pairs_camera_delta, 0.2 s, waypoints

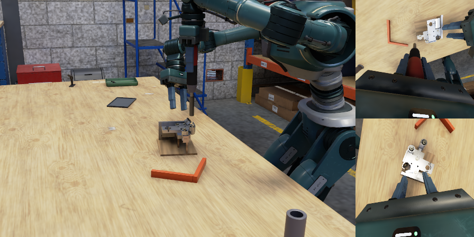R 2 -42 1370, 7 98 -18, -73 -8 -68, 40. L 41 -151 1176, -1 95 31, 31 -30 90, 31. Base. Camera 1267, 1 -95 -31

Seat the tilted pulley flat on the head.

R: position x=+25 y=+0 z=-13 rotation rx=+18.1 ry=-17.6 rz=+12.3 | L: position x=+1 y=+22 z=-55 rotation rx=-0.2 ry=-9.3 rz=-3.0 grip=-31 | base forward=+0 left=+0 turn_left=+0.0
